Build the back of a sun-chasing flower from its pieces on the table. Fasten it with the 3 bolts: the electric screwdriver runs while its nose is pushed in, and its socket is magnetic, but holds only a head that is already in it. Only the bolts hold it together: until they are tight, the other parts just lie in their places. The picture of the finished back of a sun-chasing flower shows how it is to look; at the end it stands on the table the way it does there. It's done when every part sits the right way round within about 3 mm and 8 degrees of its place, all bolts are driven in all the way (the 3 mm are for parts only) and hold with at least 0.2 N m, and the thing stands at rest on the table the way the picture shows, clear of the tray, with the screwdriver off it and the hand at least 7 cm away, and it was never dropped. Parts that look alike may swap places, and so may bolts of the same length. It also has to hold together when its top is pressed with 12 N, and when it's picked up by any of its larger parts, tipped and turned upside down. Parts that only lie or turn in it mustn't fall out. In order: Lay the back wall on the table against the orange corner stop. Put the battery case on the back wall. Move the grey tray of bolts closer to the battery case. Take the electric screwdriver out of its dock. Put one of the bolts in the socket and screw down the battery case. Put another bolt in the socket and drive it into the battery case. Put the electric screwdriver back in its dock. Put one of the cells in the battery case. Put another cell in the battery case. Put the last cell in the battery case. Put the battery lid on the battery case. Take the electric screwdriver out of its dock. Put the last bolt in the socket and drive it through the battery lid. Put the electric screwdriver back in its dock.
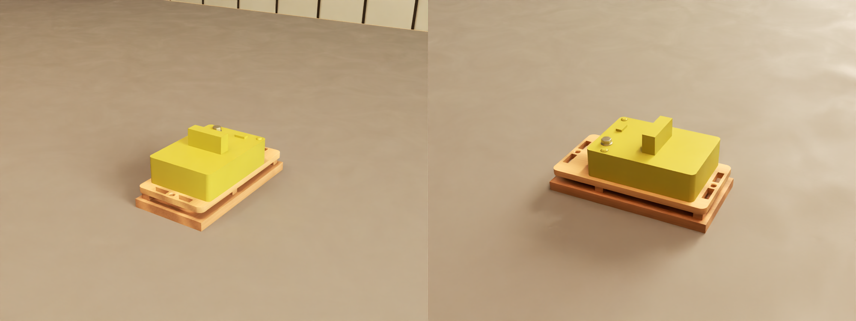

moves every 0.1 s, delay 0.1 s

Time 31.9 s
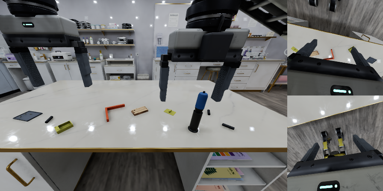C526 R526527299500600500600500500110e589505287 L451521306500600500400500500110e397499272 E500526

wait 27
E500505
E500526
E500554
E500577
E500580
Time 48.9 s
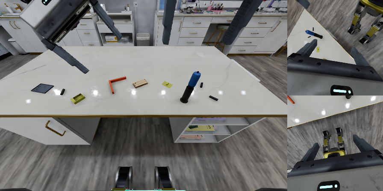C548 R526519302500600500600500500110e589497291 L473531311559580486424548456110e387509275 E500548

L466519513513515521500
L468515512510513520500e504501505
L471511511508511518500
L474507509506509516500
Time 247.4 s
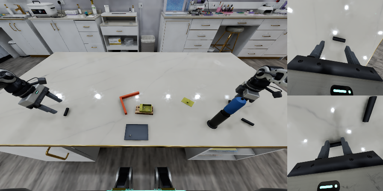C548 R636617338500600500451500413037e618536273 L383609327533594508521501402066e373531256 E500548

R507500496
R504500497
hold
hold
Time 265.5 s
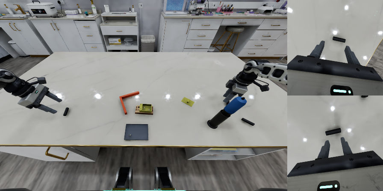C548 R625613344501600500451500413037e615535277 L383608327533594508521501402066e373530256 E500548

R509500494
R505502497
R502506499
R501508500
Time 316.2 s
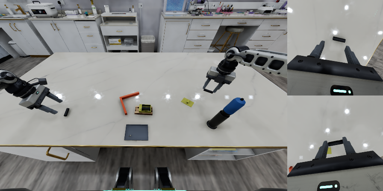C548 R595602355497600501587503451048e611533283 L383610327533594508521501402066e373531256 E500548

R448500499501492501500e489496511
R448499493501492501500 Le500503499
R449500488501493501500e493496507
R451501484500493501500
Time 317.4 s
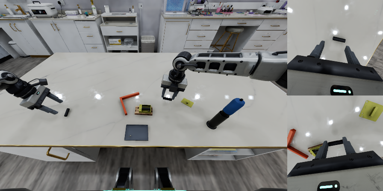C548 R531603338493600502598508480048e595531297 L383610327533594508521501402066e373531256 E500548

R451501480500493502500
R451500481500494501500e468499514
R457504483500494501500 Le500503499
R467510487500495501500
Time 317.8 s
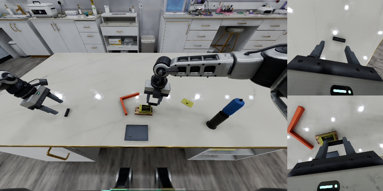C548 R510604329491600501599509490048e583533303 L383611327533594508521501402066e373531256 E500548

R480514492
R491513496
R498510498
hold
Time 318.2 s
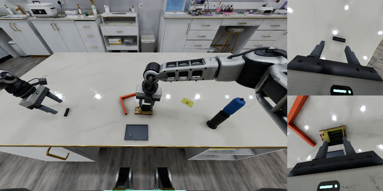C548 R503608326490600501599510493048e575535305 L383610327533594508521501402066e373531256 E500548

hold
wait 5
R500501500
hold
R501502500
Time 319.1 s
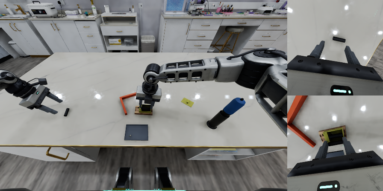C548 R503609326490599501599510493048e575536305 L383610327533594508521501402066e373531256 E500548

R501503500
R500503500
R499502500
R500502500
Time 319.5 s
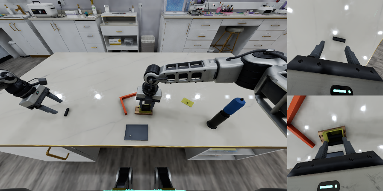C548 R503610326490599501599510493048e575536305 L383610327533594508521501402066e373531256 E500548

R501501500
R502501500
R502500500
R502501500500500499500
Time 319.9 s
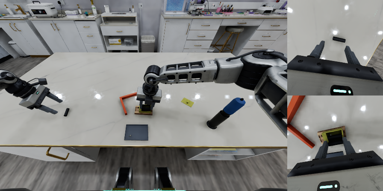C548 R503610326490599501599510493048e575537305 L383610327533594508521501402066e373531256 E500548

R501501500500500497500
R500502500500500495500
R500502500500500495500
R501502500500500495500
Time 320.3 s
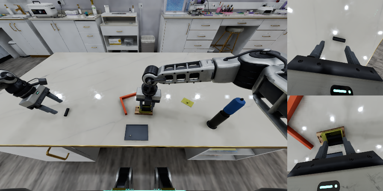C548 R504611326495600501600505493048e573536305 L383610327533594508521501402066e373531256 E500548

R501502500500500495500
R500503500
R500504500
R500504500
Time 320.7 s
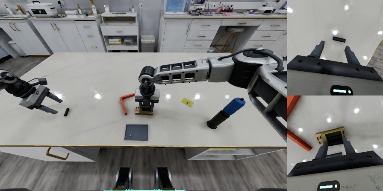C548 R504612326500600501600500493048e570536306 L383610327533594508521501402066e373531256 E500548

R500503500
hold
hold
hold
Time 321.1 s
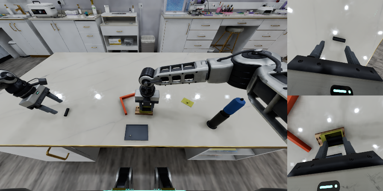C548 R504613326500600501600500493048e570537306 L383610327533594508521501402066e373531256 E500548

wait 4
R500500500500500500514
R500500500500500500506
hold
hold
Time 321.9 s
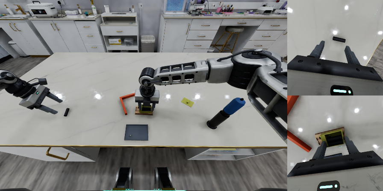C548 R504613326500600501600500493054e570537306 L383610327533594508521501402066e373531256 E500548

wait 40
R500497500
R500493499
R500485500
R500479500 L500500501
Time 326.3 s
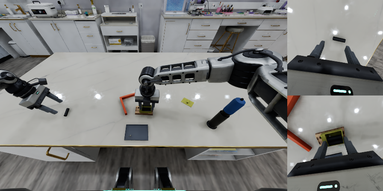C548 R504612326500600501600500493054e570536306 L383610327533594508521501402066e373531256 E500548

R500480500
R500486500
R500492500
hold
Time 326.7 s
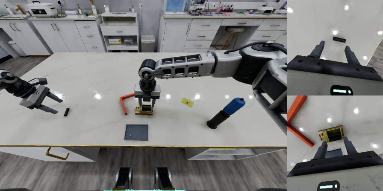C548 R504604326500600501600500493054e571532306 L383610327533594508521501402066e373531256 E500548

hold
hold
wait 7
L502501499499500503500
L505503498498500506470
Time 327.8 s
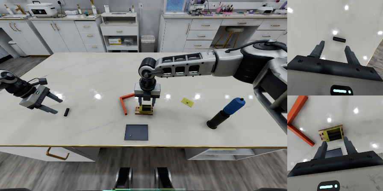C548 R504603326500600501600500493054e571532306 L383610327533594508521501402066e373531256 E500548

L509506497497500511500
L511509497497500515500
L512509497497500516500
L511508497497500515500
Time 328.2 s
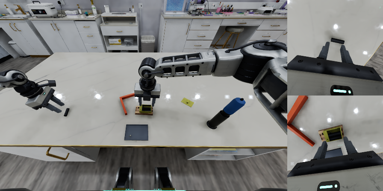C548 R504603326500600501600500493054e571532306 L386612326519598504521500402036e374530257 E500548

L509506498497500512500
L505504499498500508500
L502506499
L500508499
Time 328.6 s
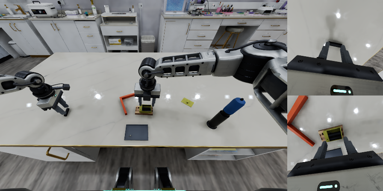C548 R504603326500600501600500493054e571532306 L390615325501600500521500402036e375530261 E500548

L500507500
L499504500500500500500
L495501499
L492501498
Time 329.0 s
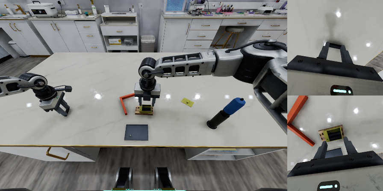C548 R504603326500600501600500493054e571532306 L390617325500600500521500402036e375530262 E500548

hold
hold
hold
hold
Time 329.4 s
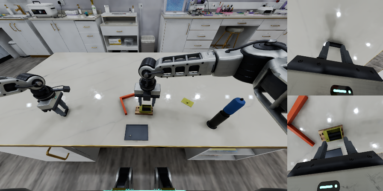C548 R504603326500600501600500493054e571532306 L388617325500600500521500402036e375530261 E500548

hold
hold
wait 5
L503501500
L507502501
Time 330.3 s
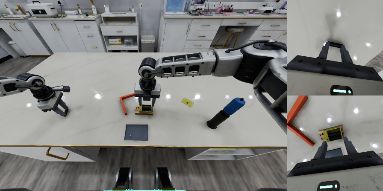C548 R504603326500600501600500493054e571532306 L388617325500600500521500402036e375530261 E500548

L509502502
L508502502
L505502501
hold
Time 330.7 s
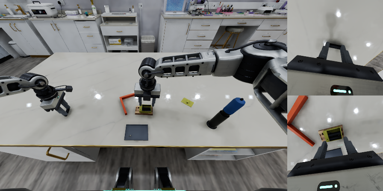C548 R504603326500600501600500493054e571532306 L391617325500600500521500402036e375530262 E500548

L500501500
L500500499
L500499499
L500496500
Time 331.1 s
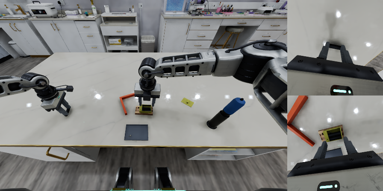C548 R504603326500600501600500493054e571532306 L391617325500600500521500402036e376530262 E500548

L500493501
L501493501
L501496500
hold
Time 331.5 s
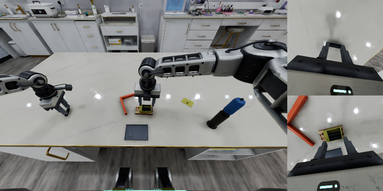C548 R504603326500600501600500493054e571532306 L391615325500600500521500402036e375530262 E500548

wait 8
L499500500
L498500499
L496500498
L497504499
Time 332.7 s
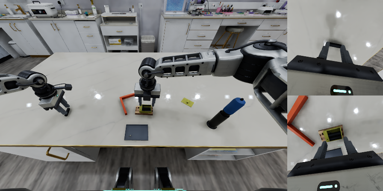C548 R504603326500600501600500493054e571532306 L391615325500600500521500402036e375530261 E500548

L499508500
L500508500
L500505500
L503502501
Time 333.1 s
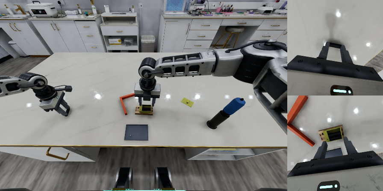C548 R504603326500600501600500493054e571532306 L390617325500600500521500402036e375530262 E500548

L507502502
L509502502e503497506
L509502502
hold
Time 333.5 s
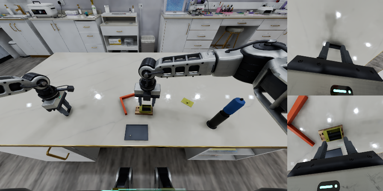C548 R504604326500600501600500493054e571532306 L393618326500600500521500402036e376531263 E500548

hold
L500501500
L500500500
L500499500
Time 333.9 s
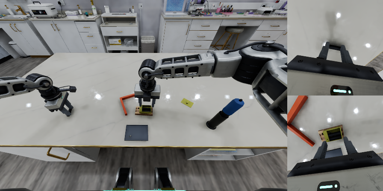C548 R504605326500600501600500493054e571532306 L394619326500600500522500402036e376531264 E500548

L500497500
L500494500
L500492500500500500525
L496494499
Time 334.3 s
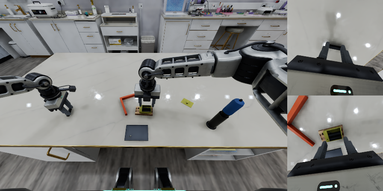C548 R504605326500600501600500493054e571532306 L394617326500600500521500402036e376531263 E500548

L492498499
L489503498
L490506498
L493508498
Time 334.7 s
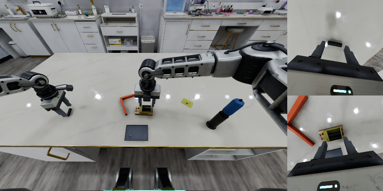C548 R504605326500600501600500493054e571532306 L391616325500600500521500402061e375531262 E500548

L497508500
L500505500
hold
hold
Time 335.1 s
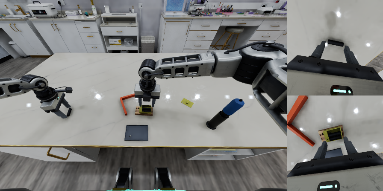C548 R504605326500600501600500493054e571532306 L390619325500600500521500402061e375531262 E500548

hold
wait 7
L500500500500500500460
L500500500500500500460
L500500500500500500460
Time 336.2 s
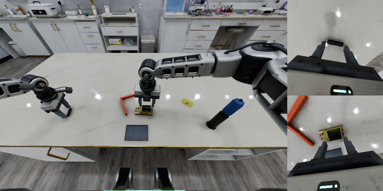C548 R504605326500600501600500493054e571532306 L390619325500600500521500402048e375531262 E500548

L500501500500500500490
L500500500500500500490
L500497500500500500490
L501494501
L501492501
L500493500
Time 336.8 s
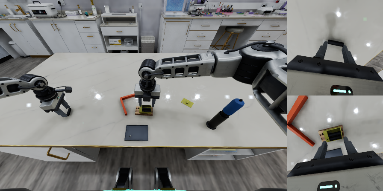C548 R504605326500600501600500493054e571532306 L390618325500600500521500402048e375531262 E500548

L499496500
hold
L500500500
hold
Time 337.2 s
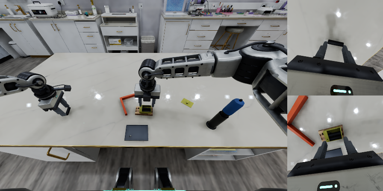C548 R504605326500600501600500493054e571532306 L390616325500600500521500402048e375531261 E500548

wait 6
R502500500 L500498500
R507500500 L500493500
R516499501 L502486500
R528497501 L507476501500498500500
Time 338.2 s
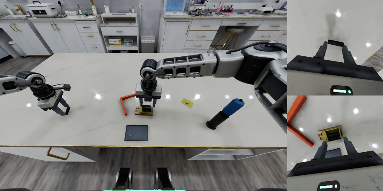C548 R506605326500600501600500493054e572532306 L390614325500600500522500402048e375530260 E500548

R539495501 L515471501500495500500
R547494501 L528477502501491500500
R551493501 L539487502501487501500
R552493502 L547494503501485501500
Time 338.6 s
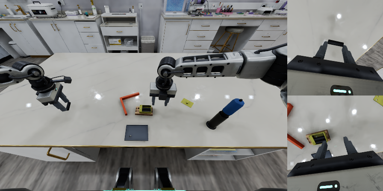C548 R523602327500600501600500493054e586531301 L399604326500600501531501405048e374528259 E500548

R552493502 L550498503501484500500e511494523
R551494501499500499500 L551500503501483500500
R551494500e531494473 L551499502501483500500
R552493501 L552499501501483500500e519496530
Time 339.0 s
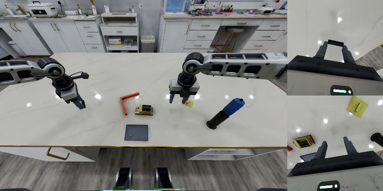C548 R545599327500600500600500493054e603528290 L420602327498600503553503415048e379526269 E500548

R550494502 L551499501501483500500
R546495502 L552499503501484501500
R537497501 L550502503501484501500
R525496502 L549500503501483501500
